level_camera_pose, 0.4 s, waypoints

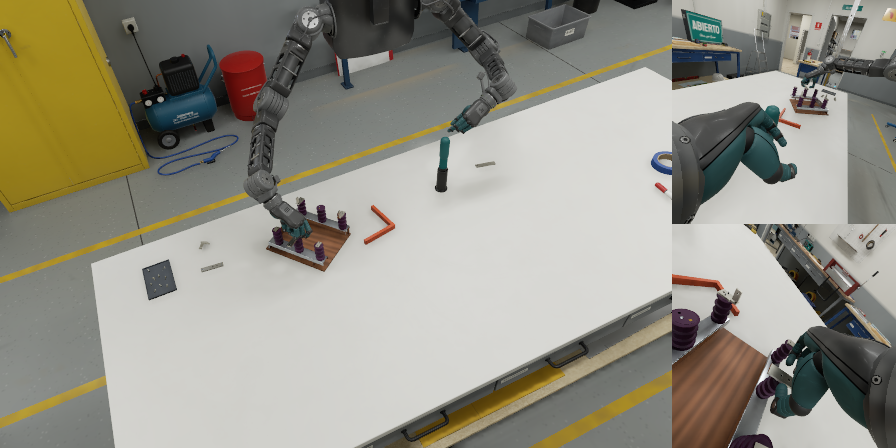R -229 1226 1149, 1 100 -8, 86 -5 -50, 19, tips 17 23 107, 17 71 108, 6 44 74, -10 40 66. L 336 1123 1562, -67 71 22, 37 6 93, 19, tips 16 -23 124, 15 -70 125, 6 -44 74, -10 -40 66. Base. Camera 1340, -6 71 70, 100 8 0
R443807537501600492586495450019t500500500i500500500m500500500r500500500 L584781641433571522537506593019t500500500i500500500m500500500r500500500 B500500500

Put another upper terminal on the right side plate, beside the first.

R439798531501600492586495450019 L584781641433571522537506593018t500499500
